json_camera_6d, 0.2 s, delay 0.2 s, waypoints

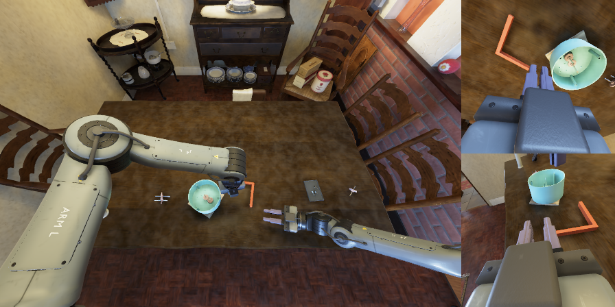R 158 271 674, -93 -1 36, 18 -87 46, 24. L 3 163 679, -1 46 89, -97 20 -11, 9. Base. Head 0 62. Camera 857, 0 -47 -88
{"right": {"position": [0.158, 0.271, 0.674], "rotation": [-0.307, -0.496, -0.812, 0.184, -0.868, 0.461], "gripper": 0.024}, "left": {"position": [0.003, 0.163, 0.679], "rotation": [0.231, 0.866, -0.444, -0.973, 0.202, -0.112], "gripper": 0.009}, "base": [0.000, 0.000, 0.000], "head": [0.000, 1.081]}

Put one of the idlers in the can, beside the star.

{"right": {"position": [0.158, 0.270, 0.674], "rotation": [-0.307, -0.496, -0.812, 0.185, -0.868, 0.460], "gripper": 0.024}, "left": {"position": [0.004, 0.162, 0.679], "rotation": [0.231, 0.866, -0.443, -0.973, 0.208, -0.102], "gripper": 0.010}, "base": [-0.001, -0.097, 0.000], "head": [0.000, 1.081]}
